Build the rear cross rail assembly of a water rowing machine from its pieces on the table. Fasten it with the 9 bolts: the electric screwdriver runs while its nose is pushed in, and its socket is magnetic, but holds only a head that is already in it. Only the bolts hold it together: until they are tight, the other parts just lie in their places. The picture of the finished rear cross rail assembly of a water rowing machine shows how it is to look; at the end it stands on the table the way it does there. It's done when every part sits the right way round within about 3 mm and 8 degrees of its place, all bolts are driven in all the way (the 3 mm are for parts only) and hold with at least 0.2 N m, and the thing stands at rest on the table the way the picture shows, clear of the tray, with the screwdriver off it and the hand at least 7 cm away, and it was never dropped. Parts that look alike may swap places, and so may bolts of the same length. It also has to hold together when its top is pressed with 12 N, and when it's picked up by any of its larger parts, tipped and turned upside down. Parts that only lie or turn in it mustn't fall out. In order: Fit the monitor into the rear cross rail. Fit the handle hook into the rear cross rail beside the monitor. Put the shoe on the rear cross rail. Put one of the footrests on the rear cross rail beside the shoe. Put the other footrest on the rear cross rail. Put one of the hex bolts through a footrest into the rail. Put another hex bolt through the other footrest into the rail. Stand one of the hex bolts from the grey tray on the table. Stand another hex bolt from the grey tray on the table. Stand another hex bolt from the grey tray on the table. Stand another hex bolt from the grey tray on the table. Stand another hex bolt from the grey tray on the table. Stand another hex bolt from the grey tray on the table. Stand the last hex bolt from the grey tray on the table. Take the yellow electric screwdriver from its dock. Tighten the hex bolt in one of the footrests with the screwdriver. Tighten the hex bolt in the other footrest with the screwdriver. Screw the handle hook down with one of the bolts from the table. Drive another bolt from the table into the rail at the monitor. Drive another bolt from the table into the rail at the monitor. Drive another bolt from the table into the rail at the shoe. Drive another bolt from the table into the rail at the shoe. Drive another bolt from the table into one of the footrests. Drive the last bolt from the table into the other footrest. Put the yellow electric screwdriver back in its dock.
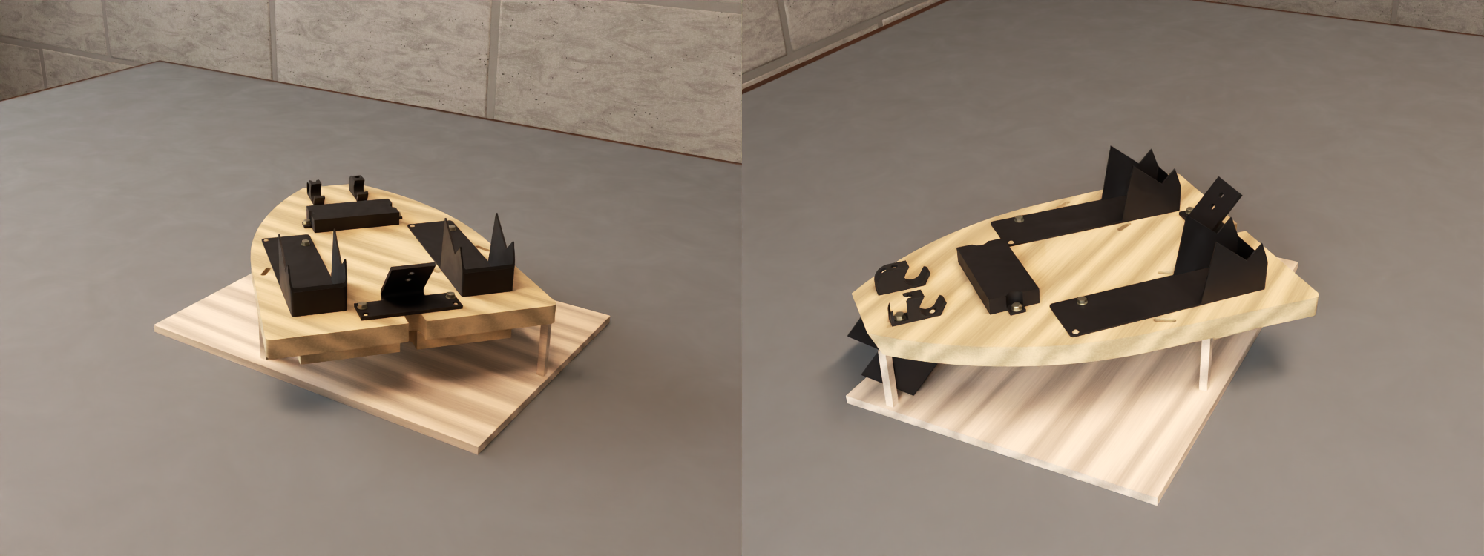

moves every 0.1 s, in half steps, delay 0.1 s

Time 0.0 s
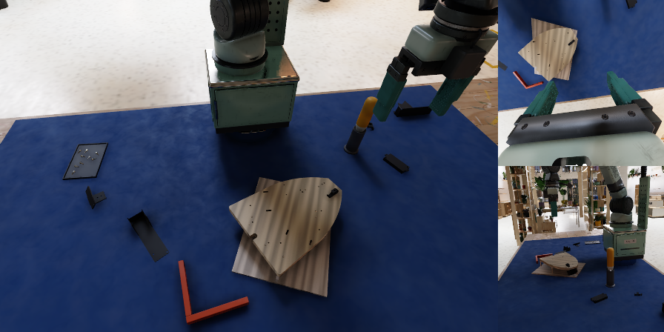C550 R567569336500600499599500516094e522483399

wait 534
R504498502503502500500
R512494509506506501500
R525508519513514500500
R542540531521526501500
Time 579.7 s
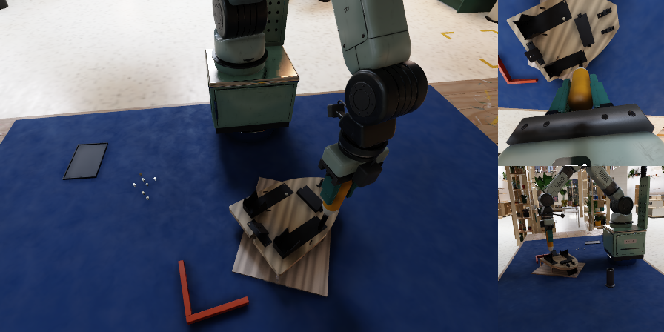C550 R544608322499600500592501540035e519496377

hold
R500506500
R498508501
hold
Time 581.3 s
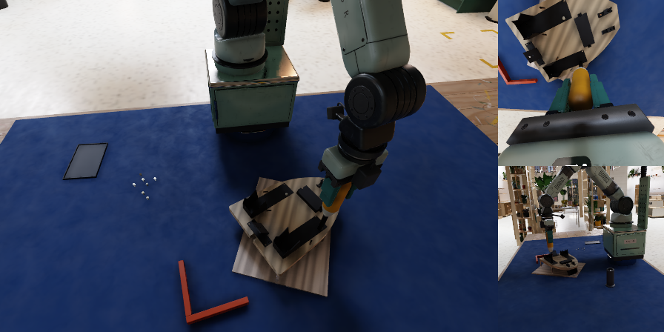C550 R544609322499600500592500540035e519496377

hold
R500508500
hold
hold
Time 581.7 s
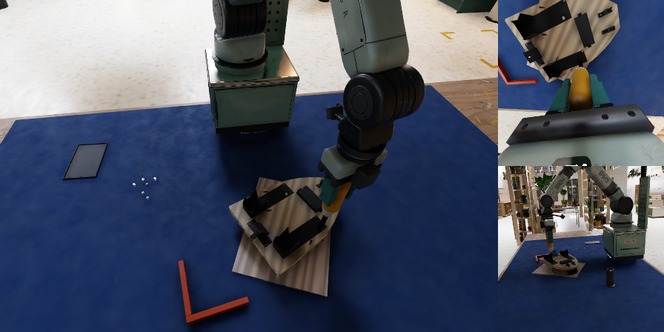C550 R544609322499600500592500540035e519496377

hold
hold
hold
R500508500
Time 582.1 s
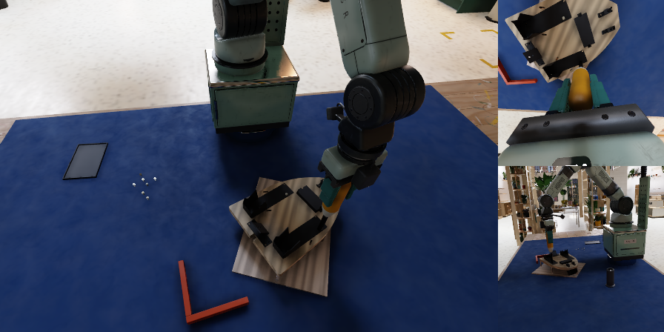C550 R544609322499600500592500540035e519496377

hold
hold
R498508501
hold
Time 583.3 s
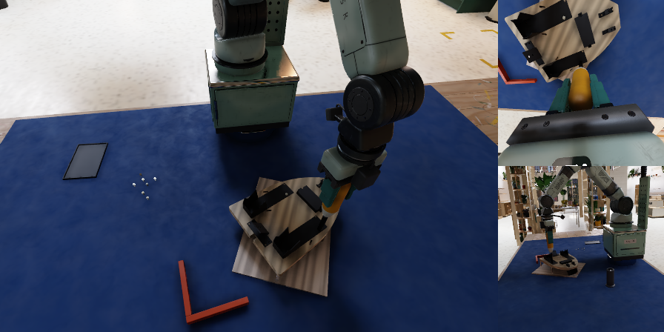C550 R544610322499600500591500540035e519496377

hold
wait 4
R500504500500496500500
R500500500500494500500
R500496500500494500500
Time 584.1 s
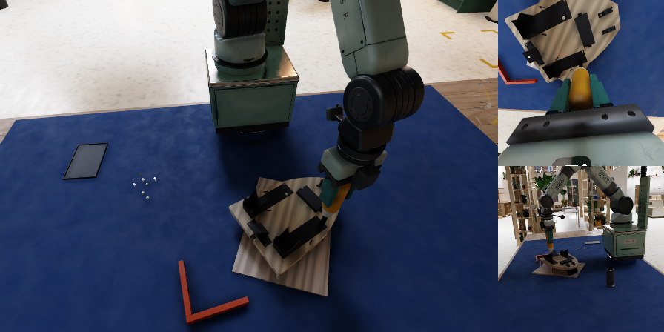C550 R544609322499600500591500542035e519496377

R500494500
R500492500
R500486500
R500478500
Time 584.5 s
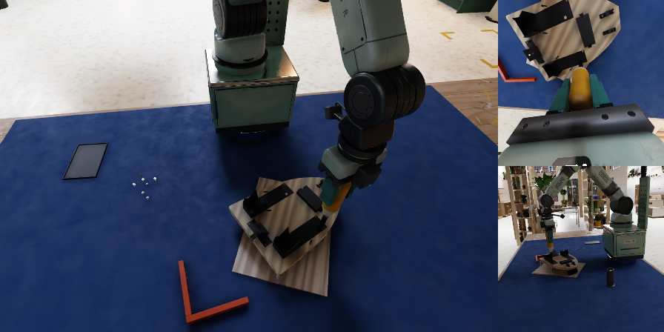C550 R544608322500600500590500544035e518495377

R500476500
R502474499
R500472500
R500474500
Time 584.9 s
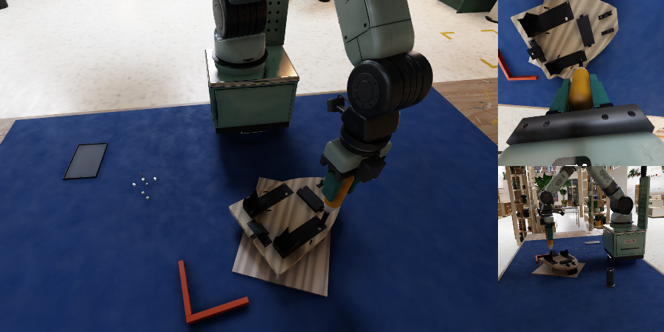C550 R544604322499600500590500544035e517493380

R500476500
R500486500
hold
hold
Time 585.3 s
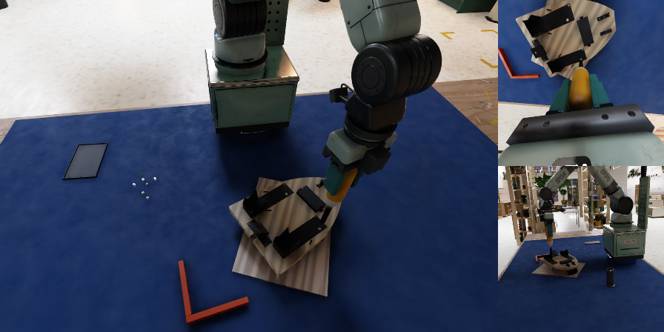C550 R544600322499600500590500544035e517492381

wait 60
R500496500
R496484498500502500500
R488466497500504500500
R460460491500512500500
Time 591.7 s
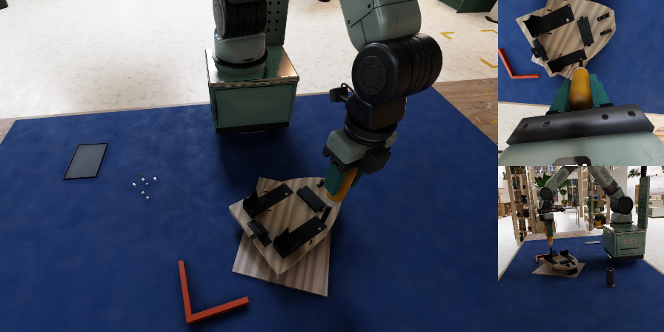C550 R543598321499600500590500543035e516491382

R429464484499520498500
R405474483500526500500
R396482485500528500500
R396490490500530500500
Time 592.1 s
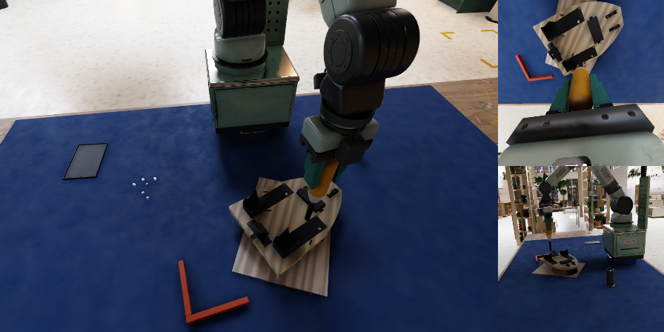C550 R527592319500600500596500528035e508488384

R395492496498530501500
R394494502498530501500
R396498503500530500500
R392498509500530500500
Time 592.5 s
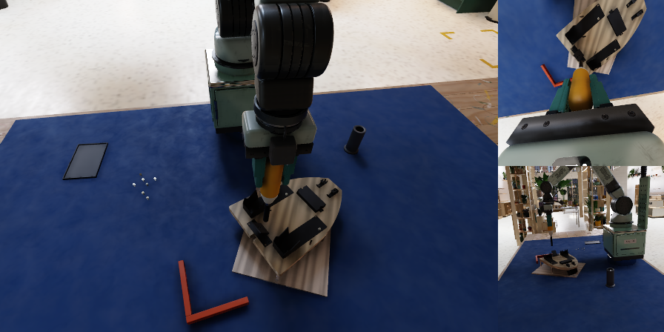C550 R502590318500600499600500504035e501486386

R396498516501530502500
R398498522500532500500
R402498524500532500500
R400496531500532500500
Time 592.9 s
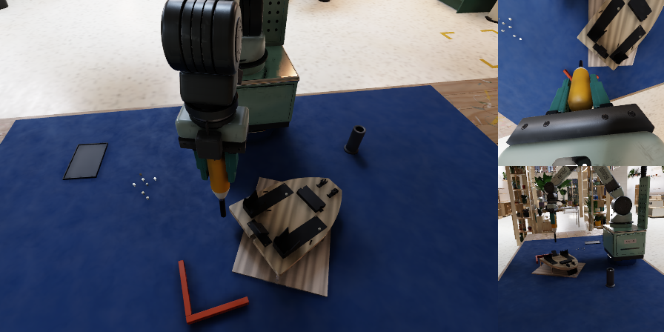C550 R483591322500600500599500483035e493485388

R402496534500530500500
R400498541500532500500
R401500545501532502500
R408500547500532500500
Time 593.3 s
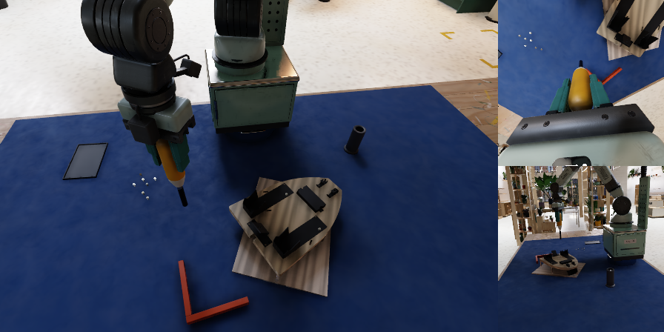C550 R459591331500600500591500458035e487483390

R410500553500532500500
R415506560498532501500
R421516562498532501500
R427534563501530502500
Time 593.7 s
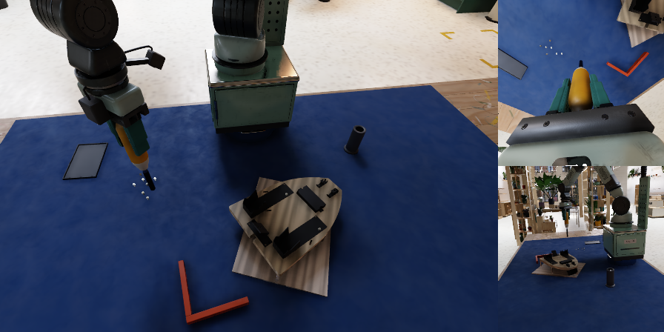C550 R440592343500600499578499438035e480483393

R436552558501528502500
R457570542500520500500
R475588527500512500500
R490584513
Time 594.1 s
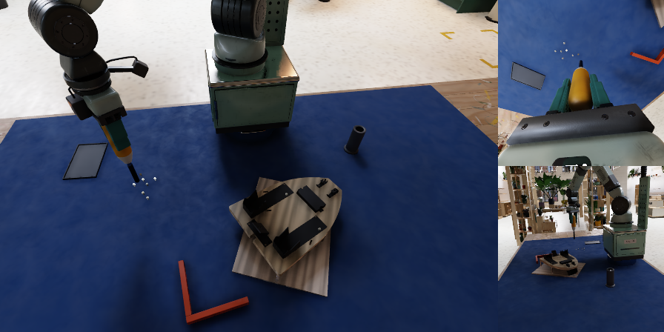C550 R430607352499600499568500426035e472488388

R498564504
R500536500500500500500
R500514500
hold
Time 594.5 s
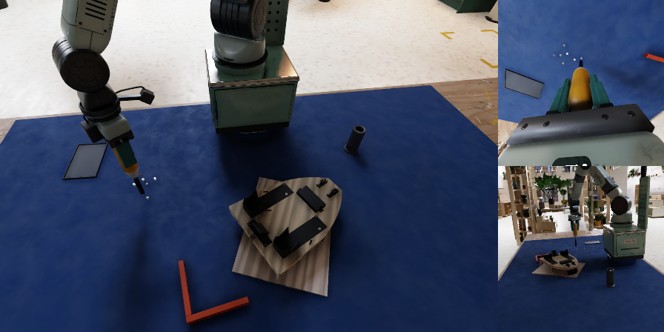C550 R430617353499600499567500426035e468492383

hold
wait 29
R503500500
R508508501
R511514501501500502500
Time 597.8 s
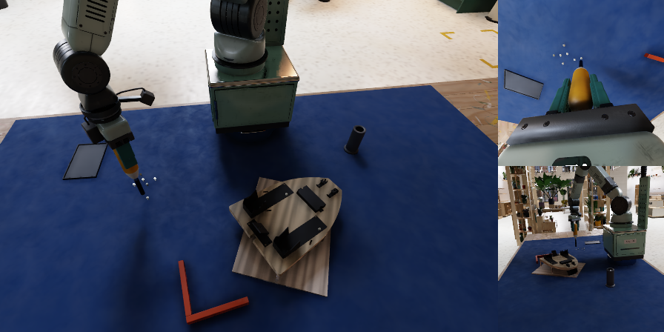C550 R430617353499600499567500426035e468493383

R508516501
R503514500
R500512500
R500506500
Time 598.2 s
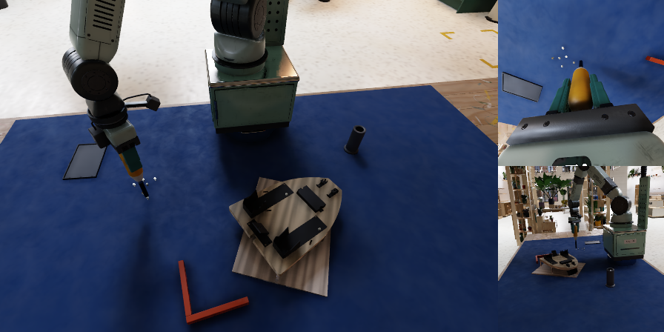C550 R432621353498600500567501426035e468494381

hold
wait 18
R500500500
hold
R500500500
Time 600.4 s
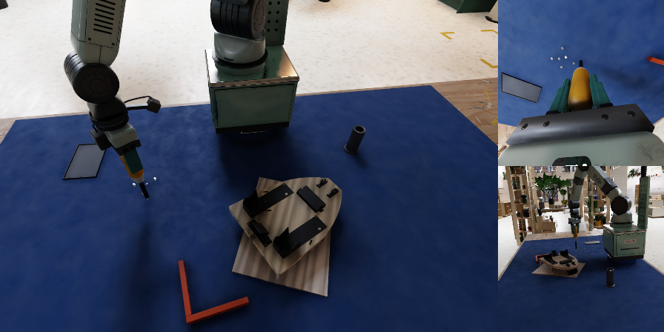C550 R432622353499600500567501426035e467495381

R500500500
hold
R500500500
hold
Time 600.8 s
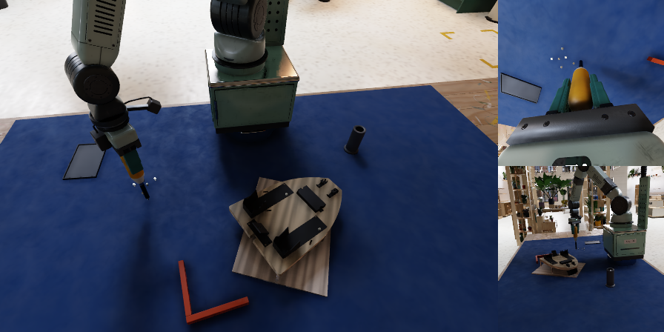C550 R432622353499600500567501426035e467495381

R500500500
hold
hold
hold
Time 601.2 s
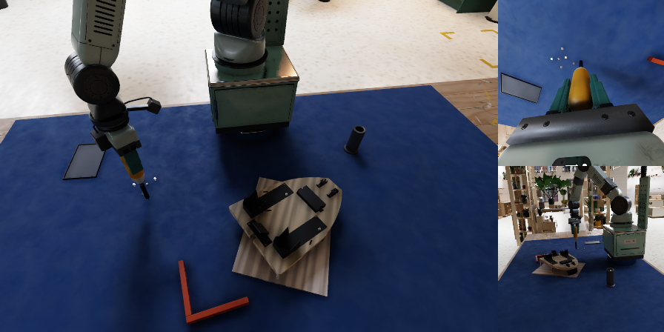C550 R432622353499600500567501426035e467495381

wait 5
Re491500505
hold
hold
R499494498
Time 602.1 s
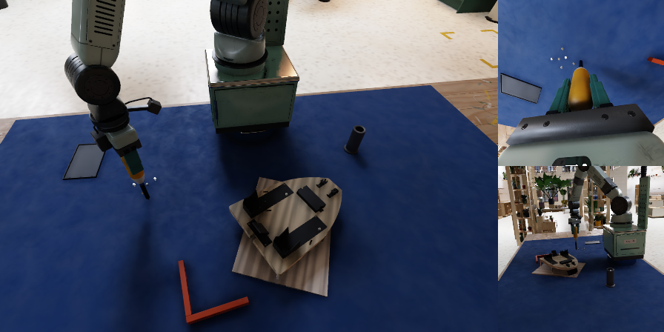C550 R432623353499600500567501426035e466495381

hold
R500494500
hold
hold
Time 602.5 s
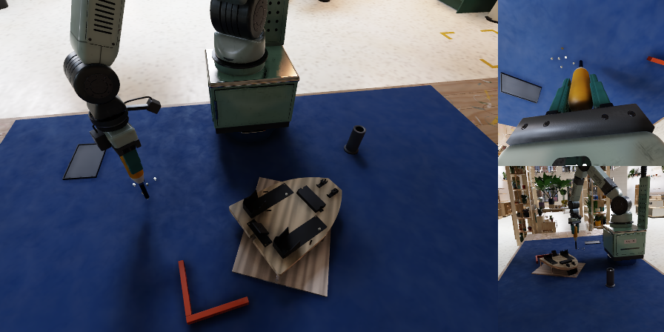C550 R432622353498600500567501426035e466494382

hold
hold
hold
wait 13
R498498501500496500500
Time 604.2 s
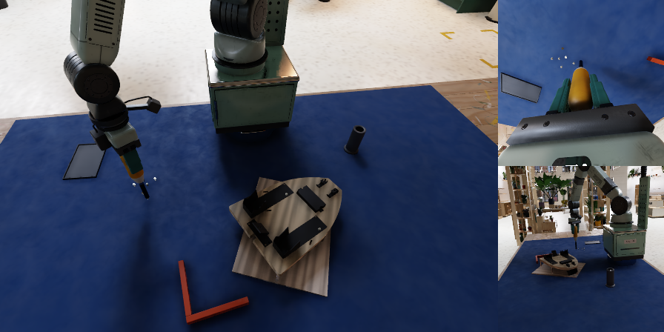C550 R432622353499600500568501426035e466494381

R498498501499488498500
R497496502499484498500
hold
R500498500500496500500
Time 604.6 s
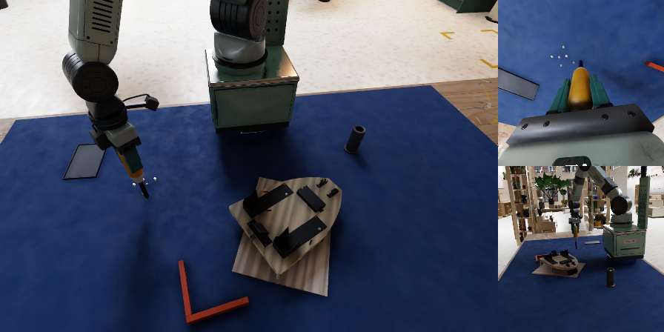C550 R431622354499600499573500432035e465494383

hold
hold
hold
hold
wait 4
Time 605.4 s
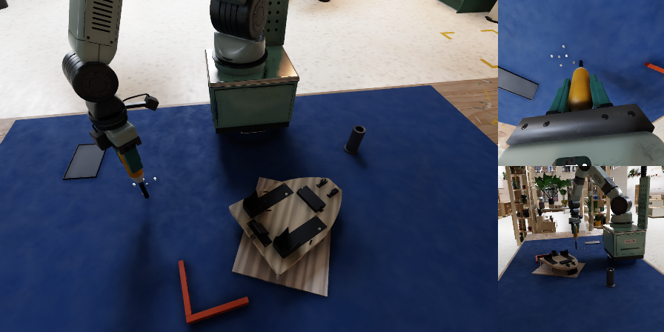C550 R431622354499600499574500432035e465494383

hold
hold
hold
hold
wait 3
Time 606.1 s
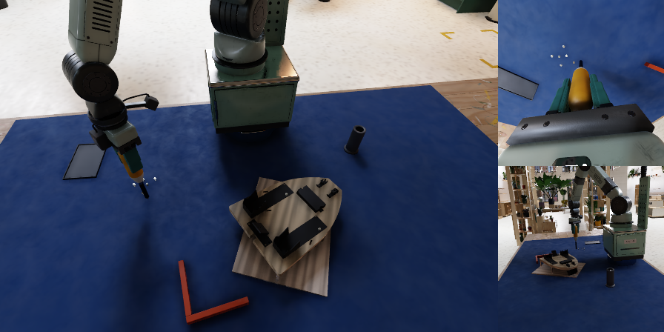C550 R431622354499600499574500432035e465494383

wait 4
R500500500
hold
R500500500
hold
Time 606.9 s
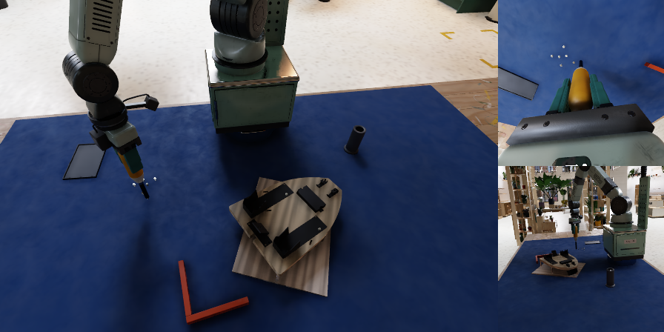C550 R431622354499600499574500432035e465494382

R500500500
hold
R500500500
R500500500
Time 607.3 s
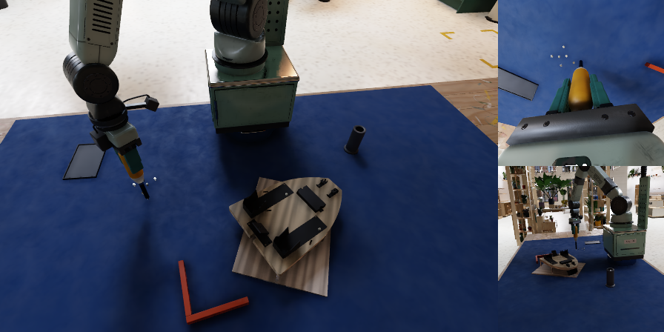C550 R431622354499600499574500432035e465494382

hold
hold
hold
hold
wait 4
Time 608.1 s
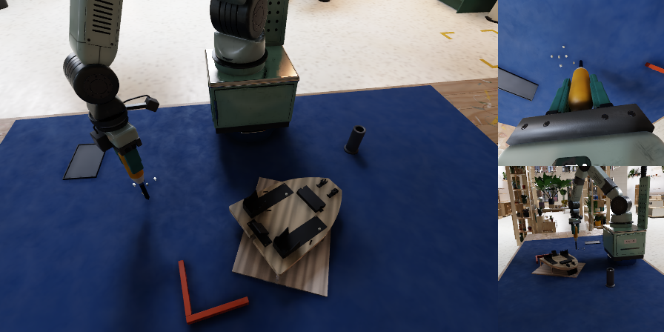C550 R431623354499600499574500432035e465495382

hold
hold
hold
hold
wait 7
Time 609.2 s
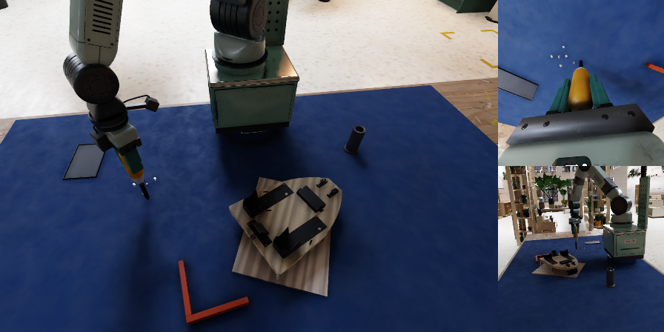C550 R431623354499600499574500432035e465495382

hold
hold
hold
hold
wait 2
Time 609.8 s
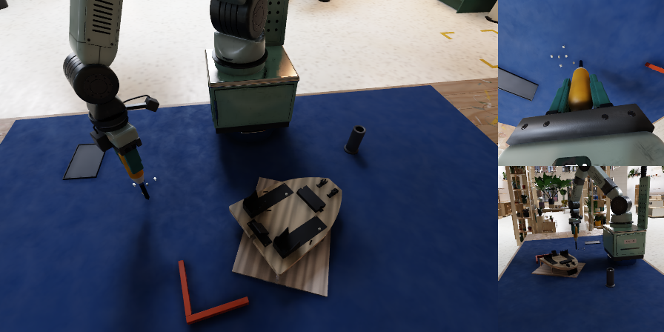C550 R431623354499600499574500432035e465495382

R500494500
R500476500
R499452498
R502424496
R509406493500496500500
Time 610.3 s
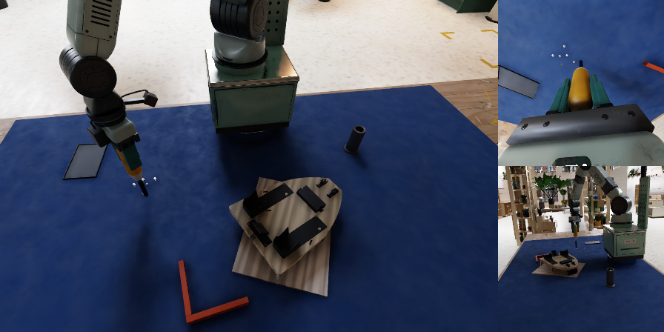C550 R431616353499600499574500432035e469490387

R526404482500490500500
R543414471500486500500
R563428460500480500500
R579448455500474500500
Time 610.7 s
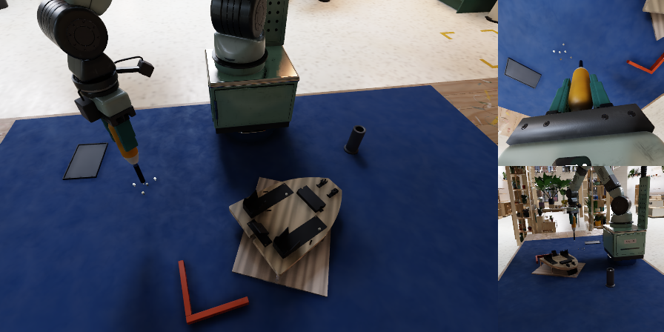C550 R440595347499600499580500440035e479482395

R591468457500472500500
R599478458500470500500
R603488462499470498500
R605494465499470498500
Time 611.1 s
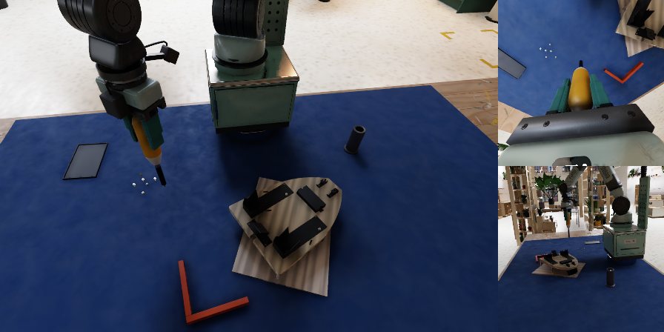C550 R461590339499600499591500459035e487480397

R604498477500470500500
R607498484500470500500
R608498489502470499500
R605500494502470499500
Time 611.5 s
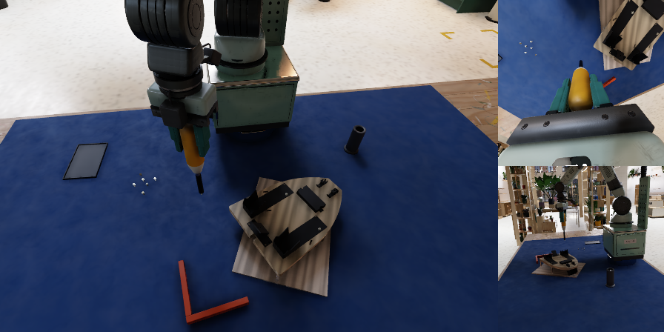C550 R481590335499600499597500477035e493480397

R608500499500470500500
R605498504499470498500
R604496510499470498500
R608498514500468500500
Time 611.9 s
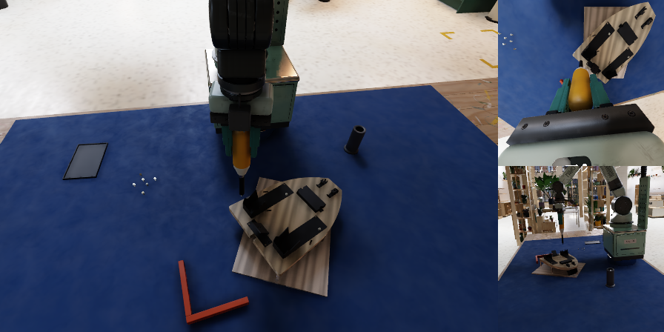C550 R506590335500600499600500502035e499479398

R606498521500468500500
R602498529502470499500
R600498536502470499500
R596502541500470500500
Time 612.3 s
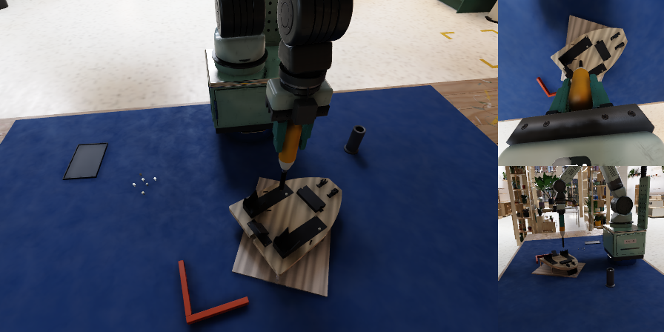C550 R526590340500600500598500522035e506479400

R597506549500468500500
R588514550500470500500
R585528553502472499500
R574538549502474499500
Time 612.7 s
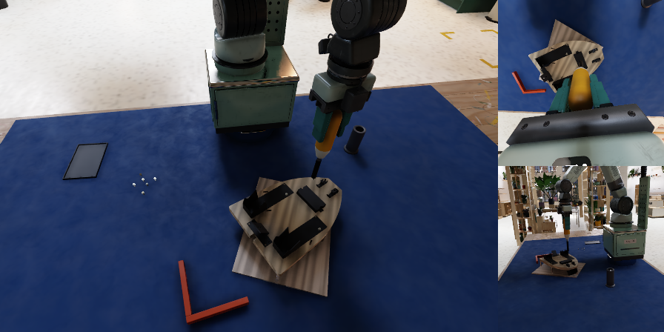C550 R546593350500600499590500544035e512480400

R545546531500484500500
R520546515500492500500
R504530505
R501516502
